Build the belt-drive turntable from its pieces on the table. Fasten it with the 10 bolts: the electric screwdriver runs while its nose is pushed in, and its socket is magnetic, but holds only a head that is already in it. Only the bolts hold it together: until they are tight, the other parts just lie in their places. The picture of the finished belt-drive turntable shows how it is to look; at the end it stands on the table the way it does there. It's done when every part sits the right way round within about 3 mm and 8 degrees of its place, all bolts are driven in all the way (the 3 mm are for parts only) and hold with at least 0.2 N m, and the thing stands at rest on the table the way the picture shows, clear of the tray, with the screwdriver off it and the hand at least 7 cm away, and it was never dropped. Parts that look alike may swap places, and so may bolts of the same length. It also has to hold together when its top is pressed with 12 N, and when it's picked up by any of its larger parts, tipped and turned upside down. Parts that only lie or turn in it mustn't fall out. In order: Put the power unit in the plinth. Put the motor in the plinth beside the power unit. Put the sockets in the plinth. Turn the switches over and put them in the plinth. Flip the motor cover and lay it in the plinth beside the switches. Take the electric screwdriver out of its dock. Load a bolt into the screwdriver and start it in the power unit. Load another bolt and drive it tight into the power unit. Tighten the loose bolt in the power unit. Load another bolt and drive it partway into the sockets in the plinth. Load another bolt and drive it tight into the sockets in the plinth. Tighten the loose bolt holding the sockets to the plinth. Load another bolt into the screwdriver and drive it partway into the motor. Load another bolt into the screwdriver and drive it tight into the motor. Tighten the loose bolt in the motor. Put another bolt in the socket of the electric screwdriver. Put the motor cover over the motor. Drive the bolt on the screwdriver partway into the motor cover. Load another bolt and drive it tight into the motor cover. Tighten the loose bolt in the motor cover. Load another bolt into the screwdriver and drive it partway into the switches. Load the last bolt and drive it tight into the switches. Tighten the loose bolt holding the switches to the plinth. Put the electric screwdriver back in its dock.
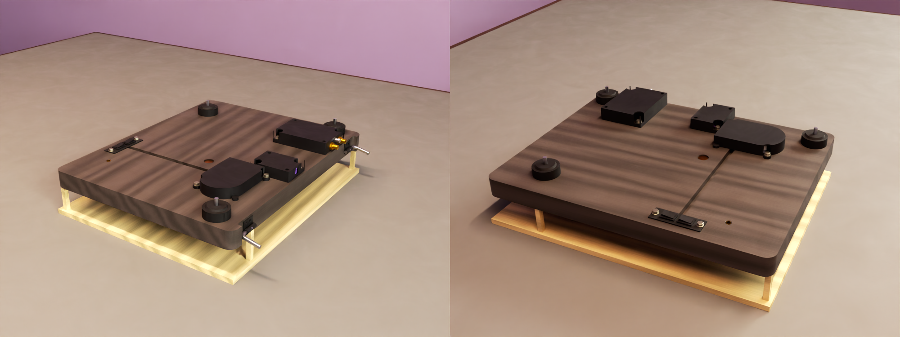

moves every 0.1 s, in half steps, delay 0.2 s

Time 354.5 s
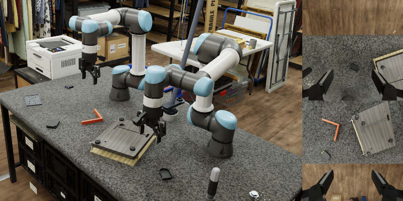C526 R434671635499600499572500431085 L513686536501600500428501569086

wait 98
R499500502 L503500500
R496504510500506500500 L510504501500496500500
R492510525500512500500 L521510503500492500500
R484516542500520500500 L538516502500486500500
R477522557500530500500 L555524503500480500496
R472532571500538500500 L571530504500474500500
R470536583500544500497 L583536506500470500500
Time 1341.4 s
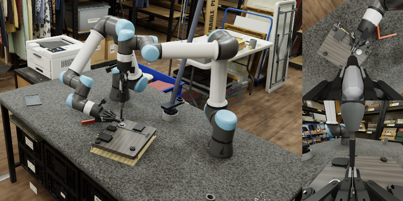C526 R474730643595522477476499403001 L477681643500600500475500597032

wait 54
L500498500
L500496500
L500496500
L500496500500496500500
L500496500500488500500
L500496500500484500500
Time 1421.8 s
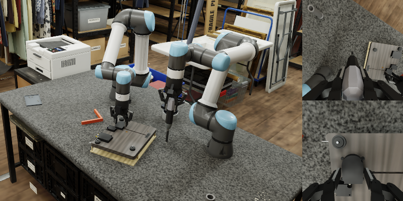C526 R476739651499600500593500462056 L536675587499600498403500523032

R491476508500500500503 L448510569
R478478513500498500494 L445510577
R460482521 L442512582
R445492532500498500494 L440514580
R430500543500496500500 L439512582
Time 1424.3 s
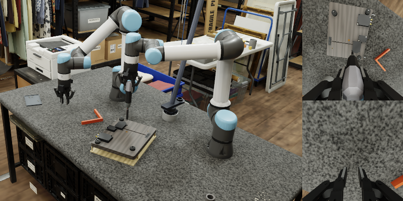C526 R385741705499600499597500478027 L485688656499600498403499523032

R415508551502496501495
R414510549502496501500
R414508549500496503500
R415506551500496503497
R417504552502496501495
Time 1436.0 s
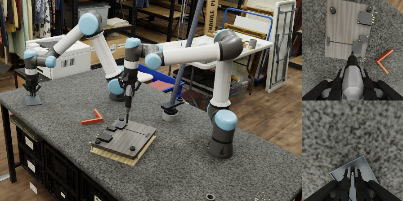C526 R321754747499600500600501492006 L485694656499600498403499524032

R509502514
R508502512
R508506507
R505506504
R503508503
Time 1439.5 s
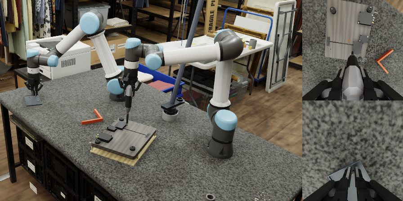C526 R323753750498600500600502493010 L485695656499600498403499523032

L499500502
L497500500
hold
L498498499
L500498497
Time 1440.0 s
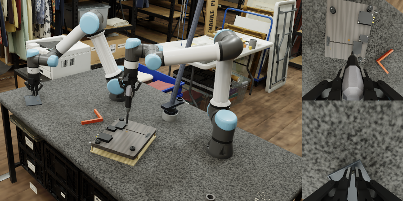C526 R323753750498600500600502493010 L485695656499600498403499524032

hold
L502500501
L502500501
hold
hold
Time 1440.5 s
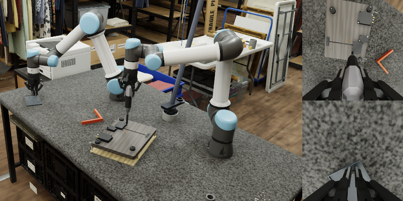C526 R323753750498600500600502493010 L485695656499600498403499523032

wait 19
L498500499
L498502499
L500502500
L500500500
L498500499
hold
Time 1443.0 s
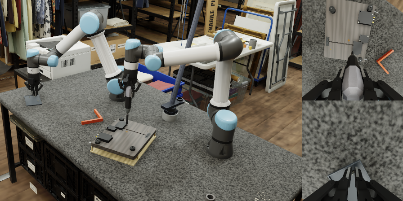C526 R323753750498600500600502493010 L485696656499600498403499524032

L501498498
L503498500
hold
L502500501
L500500503
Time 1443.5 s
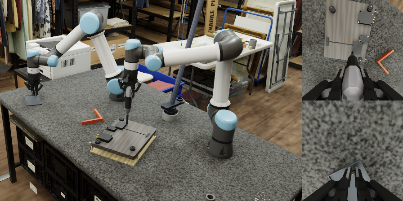C526 R323753750498600500600502493010 L485696656499600499403499524032

L499498502
hold
L497500500
hold
L498498499
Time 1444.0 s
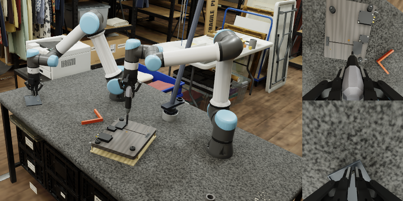C526 R323753750498600500600502493010 L485696656499600498403499523032

L500498497
hold
L501498498
hold
L502500501
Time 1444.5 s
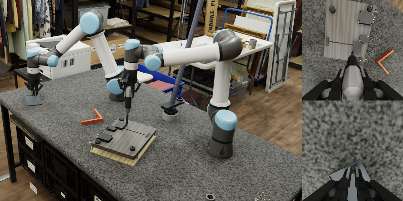C526 R323753750498600500600502493010 L485696656499600499403500524032

hold
hold
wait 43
L500502500
L497508500
L497510500
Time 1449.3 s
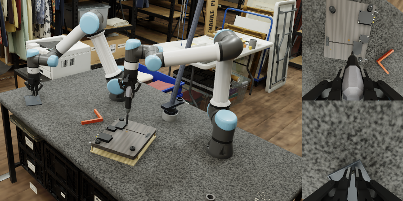C526 R323753750498600500600502493010 L485696656499600498403499524032

L500508500
hold
hold
hold
hold
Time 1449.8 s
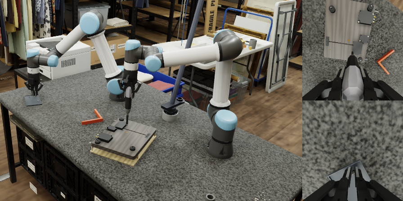C526 R323753750498600500600502493010 L485697656499600498403500523032

hold
hold
hold
hold
hold
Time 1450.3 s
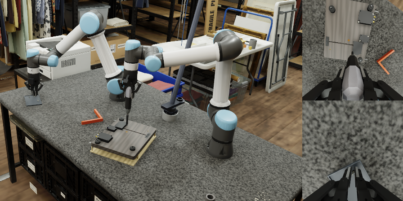C526 R323753750498600500600502493010 L485697656499600498403499523032

hold
L500500500
L500496500
L500494500
hold
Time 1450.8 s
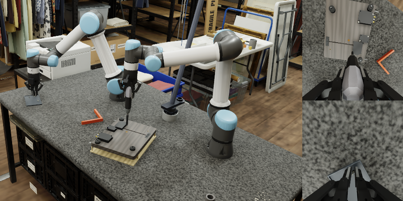C526 R323753750498600500600502493010 L485697656499600498403499523032

hold
L498498499
hold
hold
hold
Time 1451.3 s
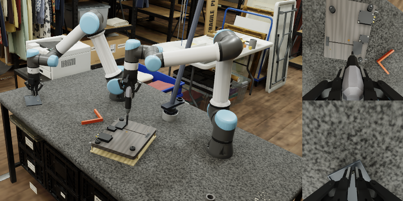C526 R323753750498600500600502493010 L485696656499600498403500524032

hold
hold
hold
hold
hold
hold
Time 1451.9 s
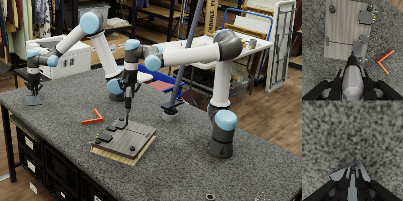C526 R323753750498600500600502493010 L485696656499600498403500524032

hold
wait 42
R503508503
R503506503 L499494502
R503498500 L499488502
R501490496 L500480500
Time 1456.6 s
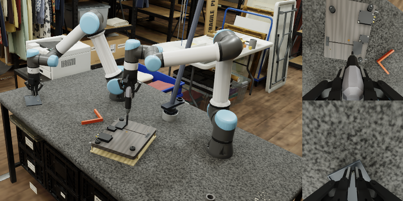C526 R323753750498600500600502493010 L485696656499600498403500524032

R498478490498500499503 L498470496
R498470485497500500500 L492462491
R498472485497500500495 L489454482
R498478487497500500500 L487444473
R499488492 L482436463
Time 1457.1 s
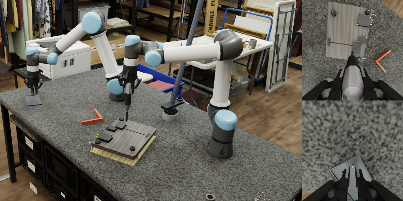C526 R323749748498600499600502493013 L484689655499600498403499524032

L478434459
L476442460
R500500500 L480452469
L484468478
L491484489
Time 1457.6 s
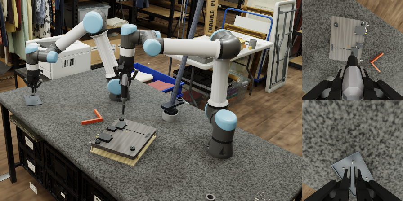C526 R323746746498600498600501493007 L479675646499600498403499524032

L497496495
hold
L498500499
hold
L500500500
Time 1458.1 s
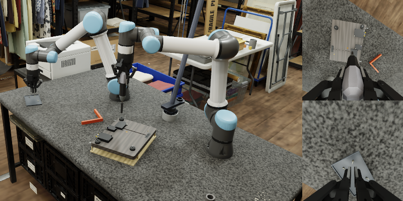C526 R323746746498600498600501493007 L477671642499600498403499524032

L502500501
hold
hold
L500498500
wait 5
L500498500
hold
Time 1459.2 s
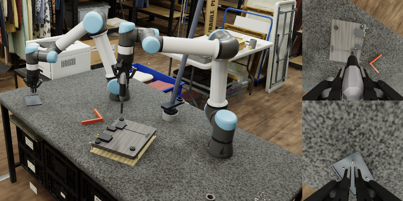C526 R323746746498600498600501493007 L477671642499600498403499524032

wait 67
R500504500500502500500
R500510497500504500500
R500518497500508500500
R500524497500512500500
R500526497500512500500
R497520497500510500500
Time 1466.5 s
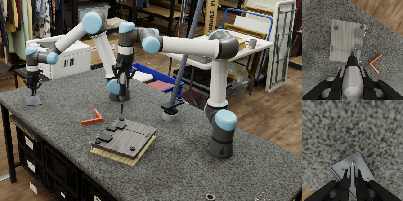C526 R323749746498600498599501488007 L477671642499600498403499524032

R497514500
R498508499
R500506500
R500504500
R500504500
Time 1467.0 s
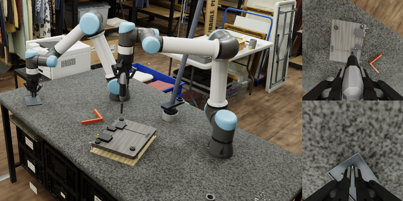C526 R323754746499600498598501482007 L477671642499600498403499523032

hold
R500502500
hold
R500502500500500500493
hold
hold
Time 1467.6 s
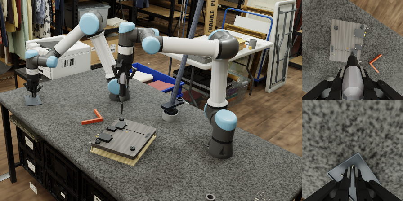C526 R323754746498600498598501482007 L477671642499600498403499524032

R500502500
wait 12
R501500498
R501496498
R501490498
R504484498498502499500
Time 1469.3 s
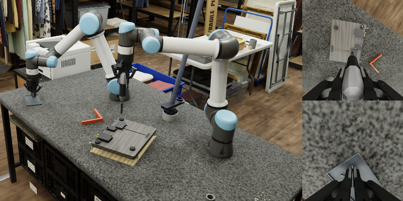C526 R323754746498600498598501482002 L477671642499600498403499524032

R511482494500504497500
R525480487500508494500
R540482476498512490500
R553482464498516485500
R566484452499520480500
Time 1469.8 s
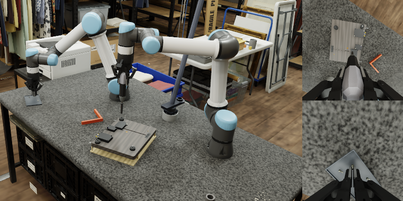C526 R325751744500600497598500480002 L477671642499600498403499523032

R577484445499524477500
R583486442498526475500
R583486439498526475500
R583490439500524476500
R585490439501524474500
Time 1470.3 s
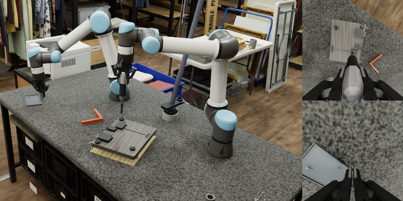C526 R345746731517598494590482460002 L477671642499600498403500524032

R586490442502526473500
R587490441502526473500
R587490441504524474500
R584492441505524473500
R583490442505522473500
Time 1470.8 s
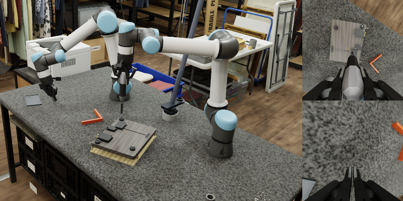C526 R368743714536592489571465440002 L477671642499600498403499524032

R581490444507522474500
R581488441508522473500
R581488441508522473500
R581486441511522472500
R584486441511520472500
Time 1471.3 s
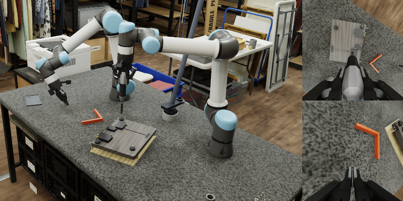C526 R391741698555582485547455424002 L477671642499600498403499523032

R587488443511520472500
R586490448511520472500
R584492446512518471500
R583490442514518472500
R583486439514516472500
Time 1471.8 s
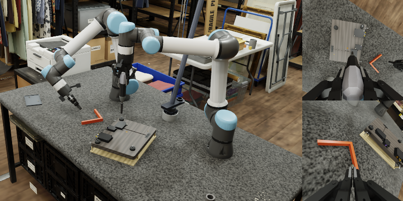C526 R415738683570569482520456412002 L477671642499600498403499524032

R583486439514516472500
R583488439515516471500
R581488441517514472500
R583488439518512470500
R583486439518512470500
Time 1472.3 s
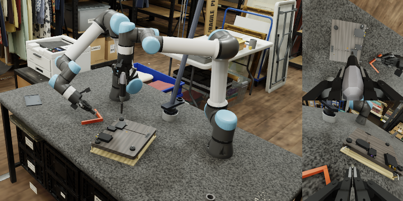C526 R436735669582554480499466406002 L477671642499600498403499524032

R583486439518512470500
R577486443517510472500
R570490450514510475500
R562492456513508479500
R552494465509506484500
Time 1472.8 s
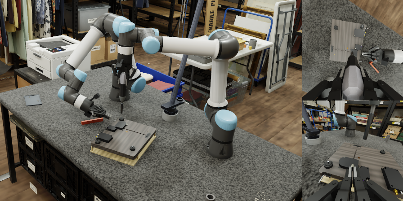C526 R461731651592532479482488402002 L477671642499600498403499524032

R538498478506504490500
R525500487
R514500493
R508502497
R504500498
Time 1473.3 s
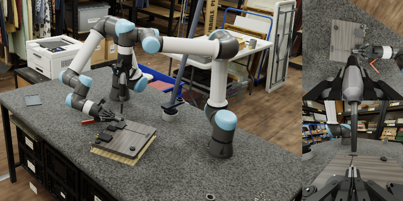C526 R473729643595523477477499403002 L477671642499600498403499524032

R501500498
hold
hold
hold
hold
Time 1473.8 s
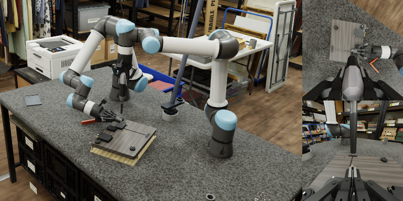C526 R475729642595523477476499403002 L477671642499600498403499524032

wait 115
L500498500500502500500
L500498500500506500500
L500498500500512500500
L500496500500520500500
L500496500500526500500
L500498500500528500500
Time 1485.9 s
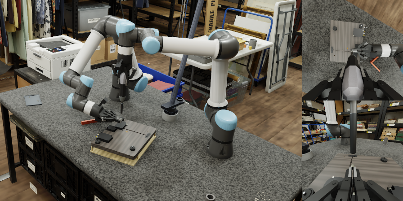C526 R475729642595523477476499403002 L477672642499600498405500530032

L500498500500530500500
L500498500500530500500
L501498498500530500500
L501498498500528500500
L500498500500524500500
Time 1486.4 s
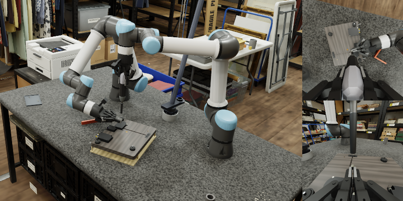C526 R475729642595523477476499403002 L477671642499600499417500556032

L500498500500516500500
L500498500500510500500
hold
hold
hold
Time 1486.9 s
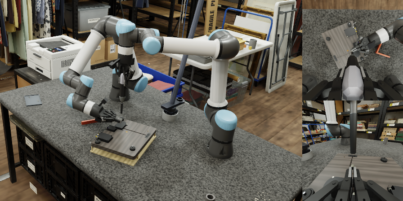C526 R475729642595523477476499403002 L477672642498600499427500569032

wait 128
L502502501
L503514500
L504524501
L503524500
L503520500
L500514500
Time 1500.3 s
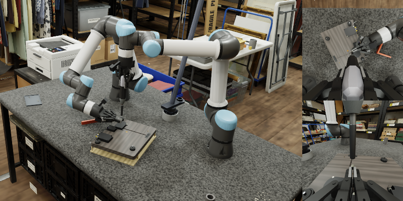C526 R475729642595523477476499403002 L478676643499600499427500569032

R500498500 L500510500
L498504499
L498502499
L500502500
hold
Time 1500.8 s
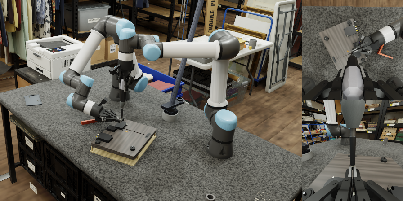C526 R475729642595523477476499403002 L478679642499600499427500569032

L500500500
L501502498
L504502498
hold
L500500500
